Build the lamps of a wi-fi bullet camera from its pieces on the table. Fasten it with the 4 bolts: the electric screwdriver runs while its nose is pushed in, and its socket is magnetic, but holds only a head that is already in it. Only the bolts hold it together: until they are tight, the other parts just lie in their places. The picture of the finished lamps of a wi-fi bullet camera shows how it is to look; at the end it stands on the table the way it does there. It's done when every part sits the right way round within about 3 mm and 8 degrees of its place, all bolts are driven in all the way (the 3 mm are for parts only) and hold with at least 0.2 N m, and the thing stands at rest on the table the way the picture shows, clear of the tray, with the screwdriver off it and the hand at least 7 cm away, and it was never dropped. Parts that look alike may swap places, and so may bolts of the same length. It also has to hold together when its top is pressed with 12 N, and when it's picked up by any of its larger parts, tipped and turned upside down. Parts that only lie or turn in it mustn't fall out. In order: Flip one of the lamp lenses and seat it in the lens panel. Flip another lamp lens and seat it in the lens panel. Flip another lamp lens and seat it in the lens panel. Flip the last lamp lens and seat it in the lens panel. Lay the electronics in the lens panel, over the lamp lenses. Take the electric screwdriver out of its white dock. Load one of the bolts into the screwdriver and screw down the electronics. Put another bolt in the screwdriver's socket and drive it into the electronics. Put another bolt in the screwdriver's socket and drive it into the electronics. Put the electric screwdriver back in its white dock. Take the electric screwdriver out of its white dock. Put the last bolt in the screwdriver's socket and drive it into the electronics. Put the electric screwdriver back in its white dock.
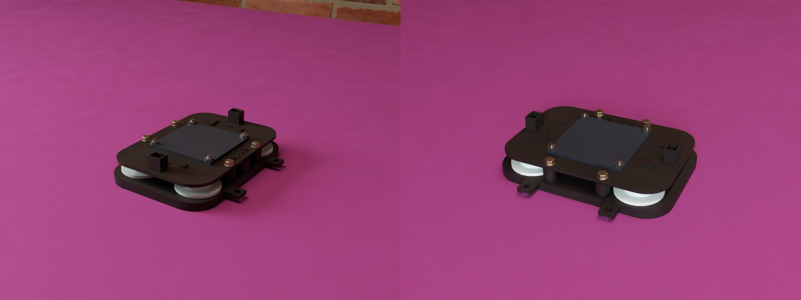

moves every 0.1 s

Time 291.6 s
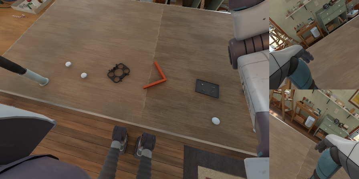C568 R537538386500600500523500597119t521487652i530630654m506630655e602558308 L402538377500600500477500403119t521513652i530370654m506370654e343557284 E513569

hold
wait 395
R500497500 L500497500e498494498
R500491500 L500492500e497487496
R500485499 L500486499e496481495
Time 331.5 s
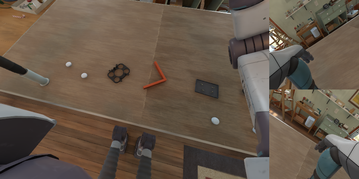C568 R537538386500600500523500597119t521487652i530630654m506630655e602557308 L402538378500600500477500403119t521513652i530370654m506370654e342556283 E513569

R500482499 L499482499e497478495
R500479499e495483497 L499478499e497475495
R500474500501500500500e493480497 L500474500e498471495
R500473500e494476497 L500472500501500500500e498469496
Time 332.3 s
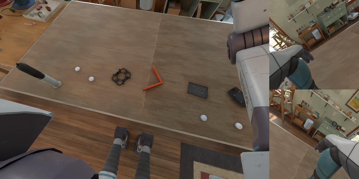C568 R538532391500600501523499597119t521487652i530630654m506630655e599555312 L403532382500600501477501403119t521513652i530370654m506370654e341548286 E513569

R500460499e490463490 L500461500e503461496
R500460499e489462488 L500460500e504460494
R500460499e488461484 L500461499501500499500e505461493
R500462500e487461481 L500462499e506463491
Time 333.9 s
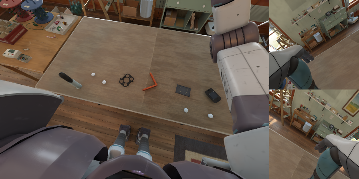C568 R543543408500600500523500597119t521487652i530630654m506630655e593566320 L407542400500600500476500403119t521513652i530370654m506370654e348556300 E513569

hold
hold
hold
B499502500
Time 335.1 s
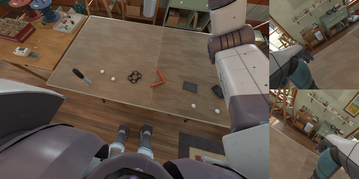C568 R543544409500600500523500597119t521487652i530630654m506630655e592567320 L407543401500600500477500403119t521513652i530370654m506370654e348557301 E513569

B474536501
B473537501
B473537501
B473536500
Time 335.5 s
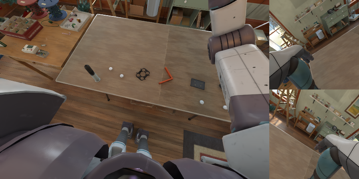C568 R543544409500600500523500597119t521487652i530630654m506630655e593567321 L408543401500600500477500403119t521513652i530370654m506370654e349557301 E513569

B474535500
B476533500
B479530501
B481526501
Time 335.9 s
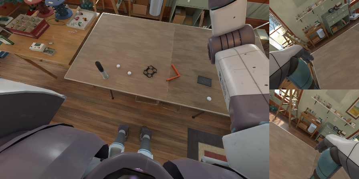C568 R543544409500600500523500597119t521487652i530630654m506630655e593567321 L408543401500600500477500403119t521513652i530370654m506370654e349557302 E513569

B484522500
B487517500
B491512500
B495507500
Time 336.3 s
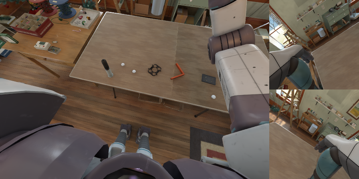C568 R543544409500600500523500597119t521487652i530630654m506630655e593567321 L408543401500600500477500403119t521513652i530370654m506370654e349557301 E513569

hold
hold
L502500501
hold
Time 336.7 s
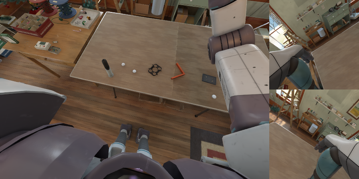C568 R543544409500600500523500597119t521487652i530630654m506630655e593567321 L408543401500600500477500403119t521513652i530370654m506370654e349557301 E513569

hold
hold
hold
hold
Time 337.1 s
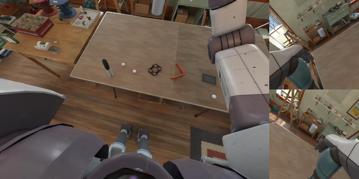C568 R543544409500600500523500597119t521487652i530630654m506630655e593567321 L408543401500600500477500403119t521513652i530370654m506370654e349557301 E513569

hold
hold
hold
hold
E492488
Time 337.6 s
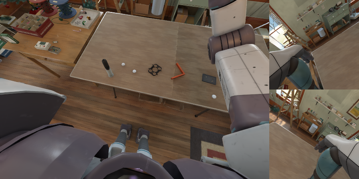C568 R543544409500600500523500597119t521487652i530630654m506630655e593567321 L408543400500600500477500403119t521513652i530370654m506370654e349557301 E513569

E475464
E457439
E449428
E457440
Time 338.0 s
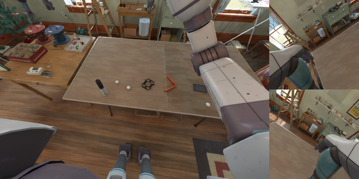C557 R518547410500600500509500600119t521487652i530630654m506630655e580570329 L385546382500600500491500400119t521513652i530370654m506370654e341560275 E505557

hold
hold
hold
hold
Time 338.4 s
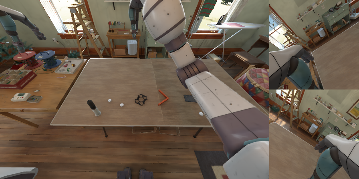C550 R501549409500600500500500600119t521487652i530630654m506630655e571572334 L372549369500600500500500400119t521513652i530370654m506370654e338563259 E500550

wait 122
Lm500501500
Li497500500m500518500
Li494500500m500549485
Li493500499m502566457
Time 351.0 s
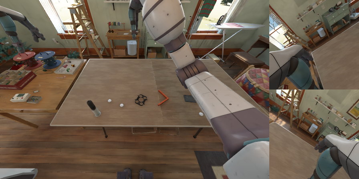C550 R501549409500600500500500600119t521487652i530630654m506630655e571572334 L372549369500600500500500400103t521514652i525371653m506409646e338563259 E500550

Li495500499m503551443
Lm503523458
hold
Lm500501494
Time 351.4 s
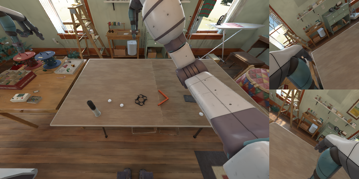C550 R501549409500600500500500600119t521487652i530630654m506630655e571572334 L372549369500600500500500400085t521514652i522371653m509446594e338563259 E500550

Lm500500498
hold
Ri499500500m500492500
Ri496500500m500468494
Ri493500499m501439471
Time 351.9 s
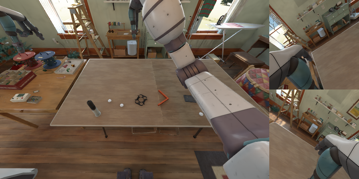C550 R501549409500600500500500600111t521486652i527629653m506606651e571572334 L372549369500600500500500400085t521514652i522371653m509445593e338563259 E500550

Ri493500499m502438446
Rm502463453
hold
Rm501497491
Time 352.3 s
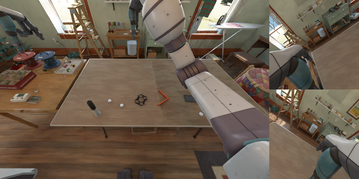C550 R501549409500600500500500600086t521486652i521629653m508555599e571572334 L372549369500600500500500400085t521514652i522371653m509445593e338563259 E500550

Rm501499494
hold
hold
Rm500500499
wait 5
L501501500
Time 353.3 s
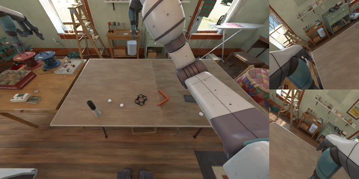C550 R501549409500600500500500600085t521486652i521629653m509554593e571572334 L372549369500600500500500400085t521514652i522371653m509445593e338563259 E500550

L503503499t500499500i500505501
L507509499t500496501i500511502
L512518498500499500500t500493502i500513502
L520528497500498500500t500491501i500512501
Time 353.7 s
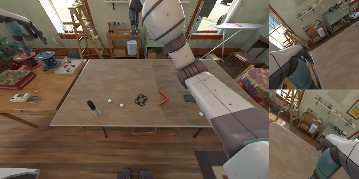C550 R501549409500600500500500600085t521486652i521629653m509554593e571572334 L376554368500600500501500400074t522509653i522383655m509445593e338564257 E500550

L527534496500498500500t500490500i500511500
L532538495500498500500t500490499i500511499
L533540495500498500500t500490500i500511494
L533540494500498500500t500490500i501510488
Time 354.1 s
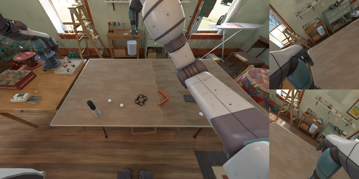C550 R501549409500600500500500600085t521486652i521629653m509554593e571572334 L390571366499600500504500400052t522495653i522400651m509445593e338569254 E500550

L532540494500497499500t500491499i502509484
L531541494t500490493i502508487
L530541494500498500500t501489485i501503493
L531540494500498500500t502489482i501503498
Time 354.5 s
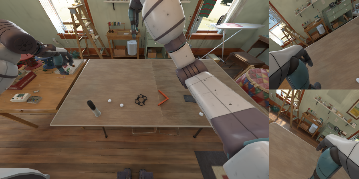C550 R501549409500600500500500600085t521486652i521629653m509554593e571572334 L403588363500600500508500400033t523480642i524408635m509445593e340577252 E500550

L532540495499498500500t501496490
L533541496499497500500t501496494
L532541498500497500500t500501501
L532540497500498500500t500497501i500504499m500500498
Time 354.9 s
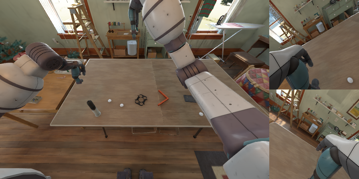C550 R501549409500600500500500600085t521486652i521629653m509554593e571572334 L415604362500600499511499401028t524476635i525410635m509445593e345588255 E500550

L532538496500498500500t500493500i501507498m500501496
L533537494500498500500t501491497i501508497
L535538493500498500500t500500498i499496501m500500502
L536538494500497500500i499493502
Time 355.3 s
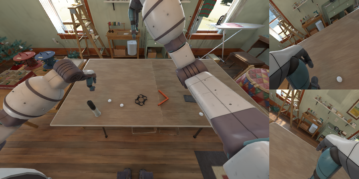C550 R501549409500600500500500600085t521486652i521629653m509554593e571572334 L431622359500600499515499401021t524471634i525414634m509446591e353600258 E500550

L536537496500497500500
L536538495500498500500
L535539493500498500500
L534540492501497500500e524527501
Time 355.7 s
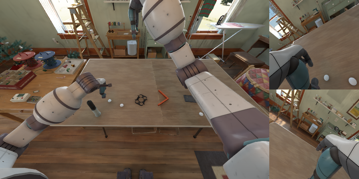C550 R501549409500600500500500600085t521486652i521629653m509554593e571572334 L445636357500600499518499402025t524473634i525410635m509446593e364614260 E500550

L534540493501497500500
L535540493500498500500
L535539493500498500500
L533539493500498500500
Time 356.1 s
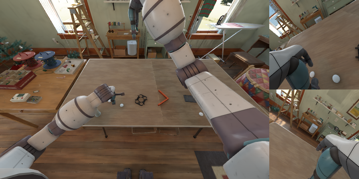C550 R501549409500600500500500600085t521486652i521629653m509554593e571572334 L461656354500600499523499403025t524474634i525410635m509446593e375625260 E500550

L532538494500497500500e526521498
L527536497
L520534498501499500500
L511530499
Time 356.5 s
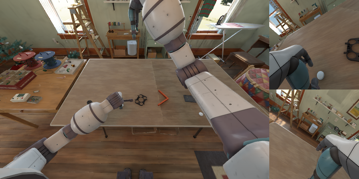C550 R501549409500600500500500600085t521486652i521629653m509554593e571572334 L472671352500600499525499403025t524474634i525410635m509446593e385633259 E500550

L505523500
L501514500
L500508500
hold
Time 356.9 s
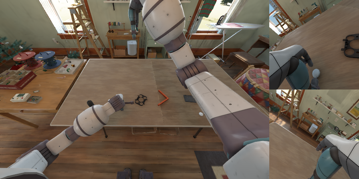C550 R501549409500600500500500600085t521486652i521629653m509554593e571572334 L472677353500600500525500403025t524474634i525410635m509446593e387635257 E500550

L500500500
hold
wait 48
L500501501
L500503502
